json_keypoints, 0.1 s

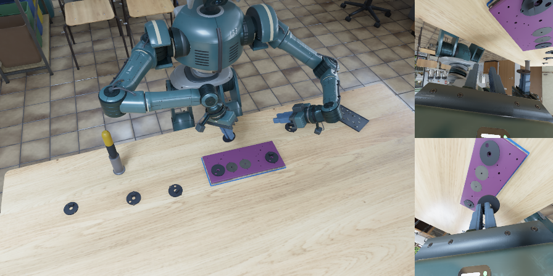R 390 -37 154, 15 36 -92, -76 -56 -34, 7. L 364 178 152, -60 -58 -56, 63 -77 13, 24. Base. Camera 1074 -352 1031, -61 20 -77, 31 95 1
{"right": {"points": [371.7, -80.7, 264.1, 400.3, -30.1, 158.3, 380.2, -44.9, 149.1]}, "left": {"points": [435.7, 247.5, 218.7, 378.0, 161.0, 154.9, 350.4, 194.9, 149.1]}, "base": [0.0, 0.0, 0.000]}

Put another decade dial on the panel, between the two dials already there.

{"right": {"points": [380.0, -72.0, 238.4, 396.5, -36.1, 124.7, 385.9, -52.4, 119.8]}, "left": {"points": [407.4, 259.1, 218.4, 368.1, 189.6, 126.2, 335.3, 218.9, 128.6]}, "base": [0.1, 0.0, 0.000]}
